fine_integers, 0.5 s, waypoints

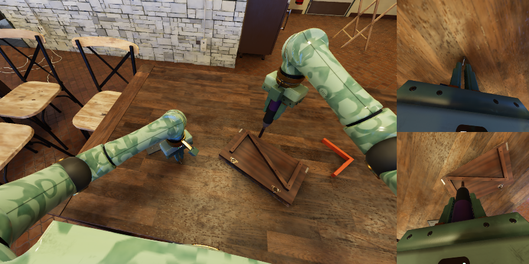R 553 -167 998, -1 0 -100, -71 -70 0, 33. L 440 143 800, 0 0 -100, -72 70 0, 9. Base. Camera 130 12 1395, 60 10 -79, 16 -99 0
55325,-16744,99764,28974,-12098,-76,3330,44032,14289,79964,12198,-28920,-31,879,0,0,0

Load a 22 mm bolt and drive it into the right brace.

55310,-16743,99878,28977,-12099,-76,2335,43928,14453,77105,12316,-28871,-34,940,0,6,0
